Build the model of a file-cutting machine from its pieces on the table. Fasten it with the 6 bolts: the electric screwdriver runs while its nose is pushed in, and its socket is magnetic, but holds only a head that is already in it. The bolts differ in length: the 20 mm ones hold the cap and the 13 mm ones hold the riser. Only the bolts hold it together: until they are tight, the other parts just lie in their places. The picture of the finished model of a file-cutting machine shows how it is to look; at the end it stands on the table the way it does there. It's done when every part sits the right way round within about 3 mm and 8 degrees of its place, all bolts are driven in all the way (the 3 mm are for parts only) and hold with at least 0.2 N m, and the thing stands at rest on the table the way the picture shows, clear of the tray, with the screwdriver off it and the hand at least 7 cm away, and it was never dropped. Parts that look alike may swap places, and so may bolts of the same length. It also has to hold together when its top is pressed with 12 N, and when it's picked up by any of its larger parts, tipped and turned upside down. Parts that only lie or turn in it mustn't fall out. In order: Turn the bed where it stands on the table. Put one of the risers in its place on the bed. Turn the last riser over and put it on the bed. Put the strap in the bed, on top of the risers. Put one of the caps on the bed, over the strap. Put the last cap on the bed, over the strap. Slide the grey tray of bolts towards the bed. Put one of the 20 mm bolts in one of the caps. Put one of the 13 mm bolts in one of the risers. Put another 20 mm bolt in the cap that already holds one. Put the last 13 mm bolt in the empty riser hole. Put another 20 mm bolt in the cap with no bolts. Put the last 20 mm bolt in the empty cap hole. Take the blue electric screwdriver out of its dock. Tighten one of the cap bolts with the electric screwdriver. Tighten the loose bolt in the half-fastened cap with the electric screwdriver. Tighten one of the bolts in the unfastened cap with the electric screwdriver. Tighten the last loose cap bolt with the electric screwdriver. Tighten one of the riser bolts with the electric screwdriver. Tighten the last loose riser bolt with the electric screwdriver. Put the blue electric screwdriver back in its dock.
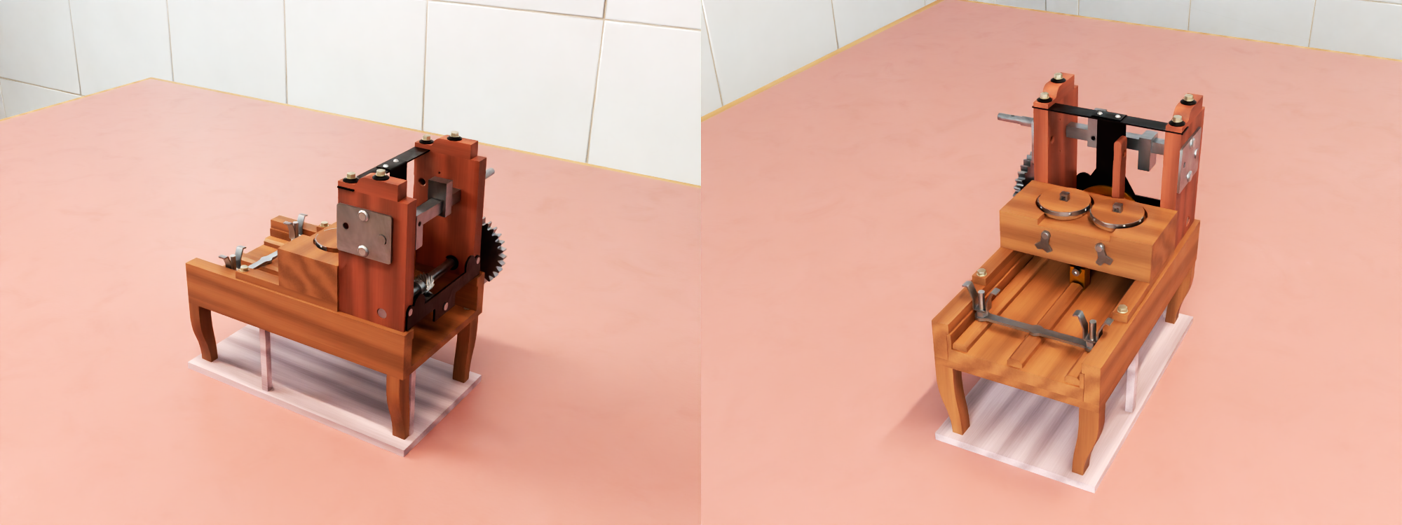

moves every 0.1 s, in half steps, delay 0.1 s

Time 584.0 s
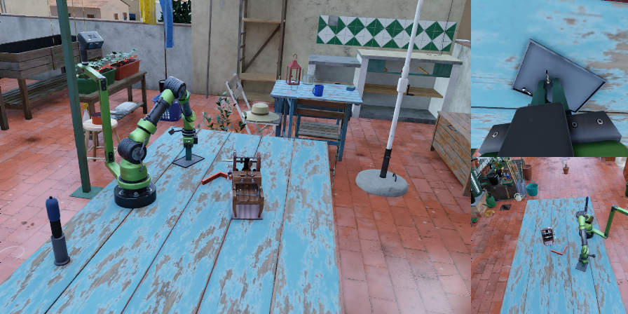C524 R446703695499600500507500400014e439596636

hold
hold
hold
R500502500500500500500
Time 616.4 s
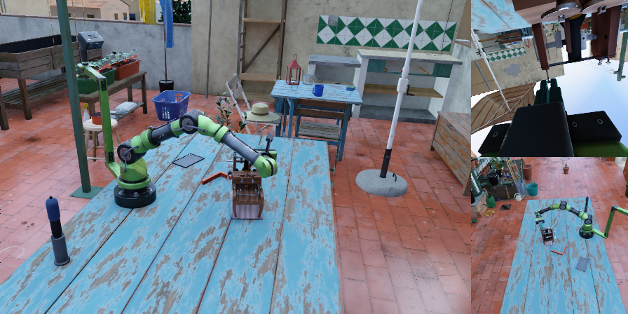C524 R529646601495509599400500495006e465610570

R499500498501500497500
R500500500501500497500
R500500500499500498500
R500502500499500498500
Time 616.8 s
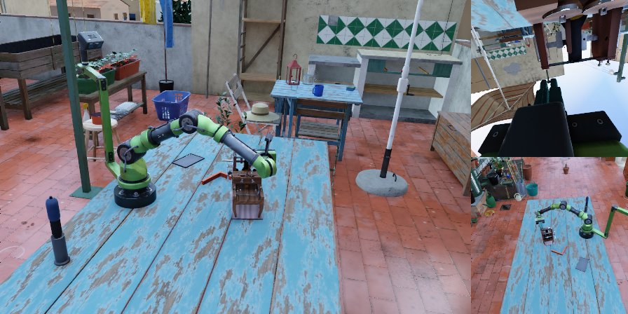C524 R529646601496509600400503496006e464610569

R501504502
R501506502
R500504500
R500504500
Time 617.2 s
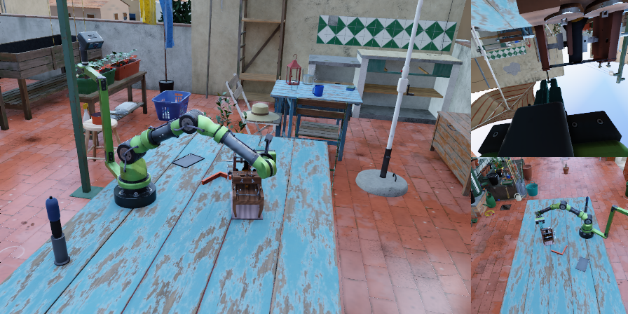C524 R529647601496509599400503496006e464610569

hold
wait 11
R500502500
R500506500
R500510500
